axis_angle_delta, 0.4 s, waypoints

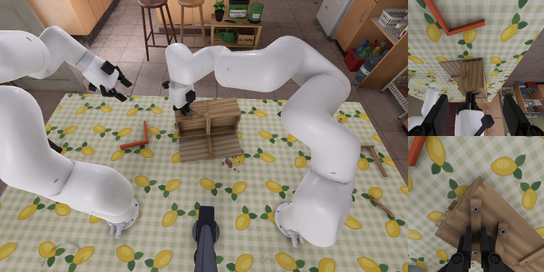R 458 111 179, 0 0 -100, 80 -61 0, 12. L 479 353 255, 0 -57 -82, 100 0 0, 75. Camera -89 3 796, 55 2 -83, 4 -100 0

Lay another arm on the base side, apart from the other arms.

right position: 0.0 0.0 -0.1; gripper: 2.2
left position: 0.0 0.0 0.0
